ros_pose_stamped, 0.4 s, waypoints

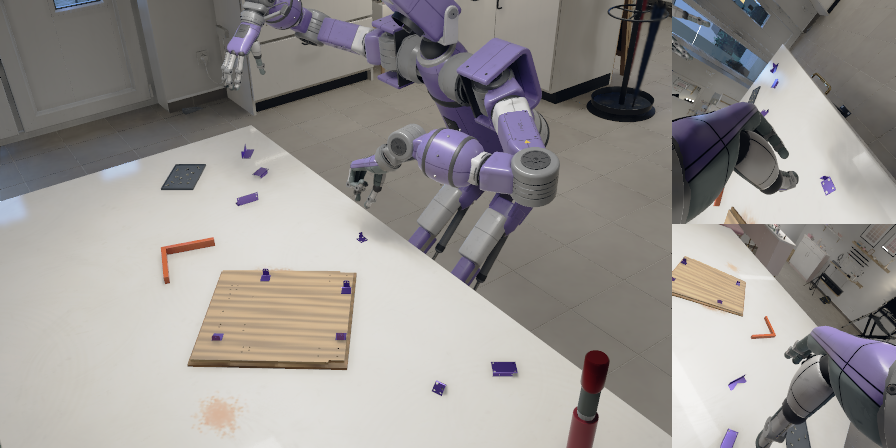R 472 -328 316, 0 0 -100, 91 42 0, 96, tips 15 -12 123, 21 106 124, 4 106 125, -13 107 122. L 397 85 109, 29 -4 -96, -8 99 -7, 10, tips 15 -28 124, 15 -63 125, 6 -43 74, -10 -40 66. Base. Camera 1189 1297 983, -42 -72 -55, -84 54 -6
right_pose: {position: {x: 0.4718, y: -0.3282, z: 0.3158}, orientation: {x: 0.537, y: 0.843, z: -0.002, w: 0.000}}
right_gripper: {position: 0.0960}
right_thumb: {thumb_x: 0.0150, thumb_y: -0.0120, thumb_z: 0.1231}
right_index: {index_x: 0.0211, index_y: 0.1057, index_z: 0.1242}
right_middle: {middle_x: 0.0040, middle_y: 0.1062, middle_z: 0.1253}
right_ring: {ring_x: -0.0125, ring_y: 0.1067, ring_z: 0.1216}
left_pose: {position: {x: 0.3968, y: 0.0849, z: 0.1085}, orientation: {x: -0.044, y: 0.988, z: -0.026, w: 0.146}}
left_gripper: {position: 0.0105}
left_thumb: {thumb_x: 0.0153, thumb_y: -0.0278, thumb_z: 0.1245}
left_index: {index_x: 0.0153, index_y: -0.0631, index_z: 0.1253}
left_middle: {middle_x: 0.0061, middle_y: -0.0435, middle_z: 0.0744}
left_ring: {ring_x: -0.0099, ring_y: -0.0399, ring_z: 0.0663}
base: {forward: 0.0000, left: 0.0000, turn_left: 0.000}

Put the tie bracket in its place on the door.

left_pose: {position: {x: 0.3970, y: 0.0846, z: 0.0692}, orientation: {x: -0.044, y: 0.988, z: -0.027, w: 0.146}}
left_gripper: {position: 0.0094}
left_thumb: {thumb_x: 0.0153, thumb_y: -0.0288, thumb_z: 0.1244}
left_index: {index_x: 0.0153, index_y: -0.0641, index_z: 0.1253}
